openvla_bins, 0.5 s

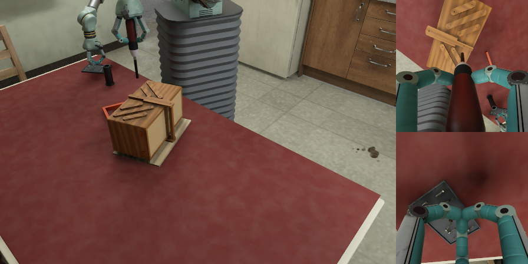R -562 -369 1765, 1 86 51, -96 16 -25, 0, tips 0 -8 131, 7 4 131, -7 4 131. L -228 -319 1138, 1 83 56, -85 30 -43, 27, tips 0 24 132, 17 -11 131, -17 -11 131. Base. Camera 835, -1 -79 -61

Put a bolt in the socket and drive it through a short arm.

157 134 89 116 199 131 0 128 128 128 128 128 128 128 128 128 82 102 196 121 127 132 22 128 128 128 128 129 128 128 128 128 128 128 128
